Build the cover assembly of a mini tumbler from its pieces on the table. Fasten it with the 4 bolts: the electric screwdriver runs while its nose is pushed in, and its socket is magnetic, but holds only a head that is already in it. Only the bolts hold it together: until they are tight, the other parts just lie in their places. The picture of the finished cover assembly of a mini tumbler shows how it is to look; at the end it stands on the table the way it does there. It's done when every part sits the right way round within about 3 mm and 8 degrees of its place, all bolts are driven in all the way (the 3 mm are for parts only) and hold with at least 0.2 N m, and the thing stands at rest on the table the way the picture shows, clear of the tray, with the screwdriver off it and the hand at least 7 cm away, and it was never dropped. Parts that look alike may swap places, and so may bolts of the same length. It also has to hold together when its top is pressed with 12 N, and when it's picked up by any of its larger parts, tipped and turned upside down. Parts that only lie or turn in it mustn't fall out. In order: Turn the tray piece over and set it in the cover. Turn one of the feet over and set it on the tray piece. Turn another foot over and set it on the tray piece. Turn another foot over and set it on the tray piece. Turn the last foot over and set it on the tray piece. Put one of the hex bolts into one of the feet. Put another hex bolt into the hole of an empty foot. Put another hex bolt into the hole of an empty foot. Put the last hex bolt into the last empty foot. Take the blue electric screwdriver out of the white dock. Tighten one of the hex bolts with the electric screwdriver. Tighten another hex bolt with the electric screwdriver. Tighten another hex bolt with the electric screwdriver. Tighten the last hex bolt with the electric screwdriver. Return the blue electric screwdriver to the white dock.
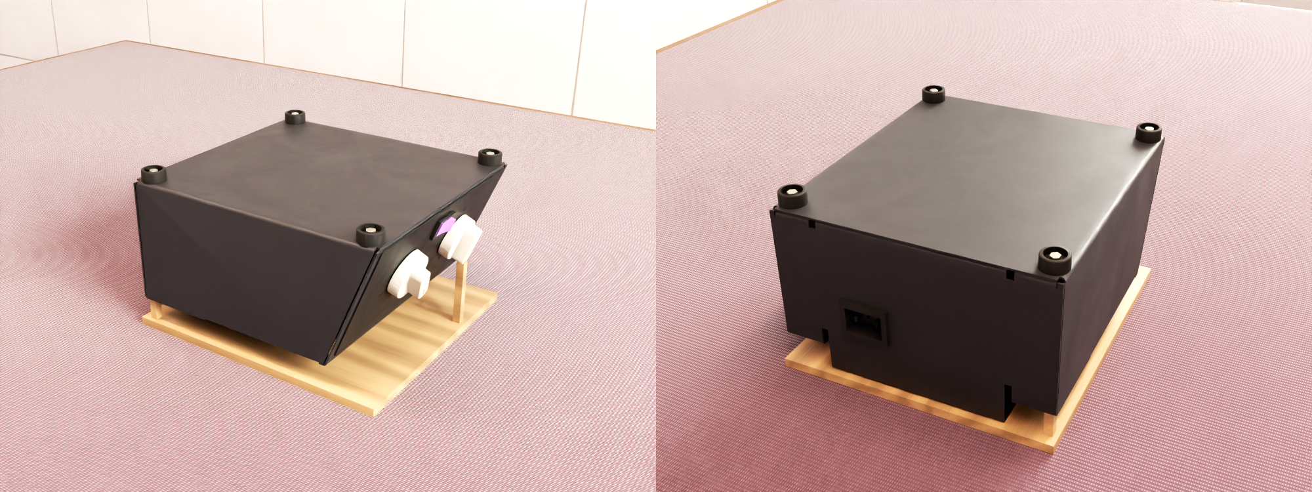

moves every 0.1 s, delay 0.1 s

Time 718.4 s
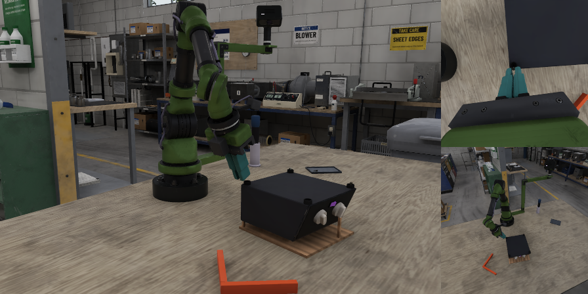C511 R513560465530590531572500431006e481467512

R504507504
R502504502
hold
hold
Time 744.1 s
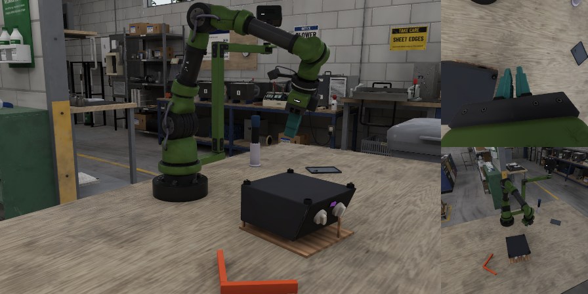C511 R547542508484592535538473589012e490466521

R512500517502482496500
R511501517502482496500
R511501518502482496500
R511501518502482496500
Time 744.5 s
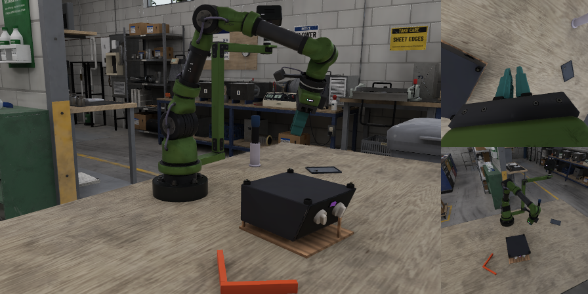C511 R552542516480592532510469595012e493467521

R511502519503482496500
R511503518503482496500
R511503519503481496500
R511503518503482496500
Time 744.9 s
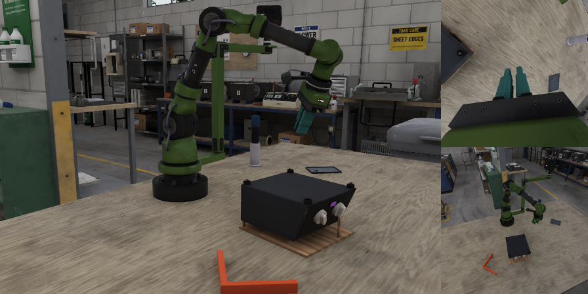C511 R557543524477593530482466592012e497469520

R511503519503482496500
R510504519503482496500
R510504519503482496500
R510505520503482496500
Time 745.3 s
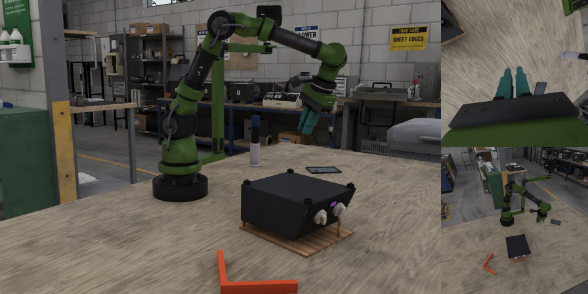C511 R562545532474593527456464582012e502471520

R510506520504482496500
R510507520504482496500
R510507520504482496500
R510507521504482496500
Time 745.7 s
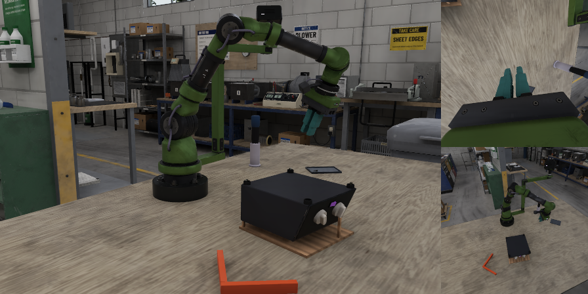C511 R566547540472593525434463565012e507473520

R510508521504482496500
R510508521504482496500
R509508521504482496500
R509509521505483496500
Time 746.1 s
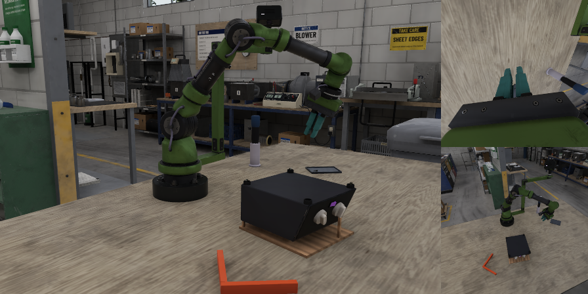C511 R571551549471593522417464542012e514477521

R509510521505483496500
R509510521505482496500
R509510522505482496500
R508511522505482496500
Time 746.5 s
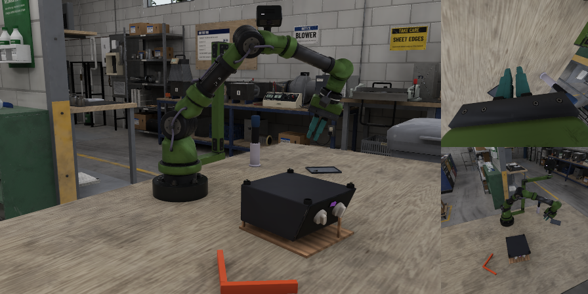C511 R574555559470593521407467516012e520482523

R508512522505483496500
R508513522505483496500
R508513523506482496500
R508513523506482496500
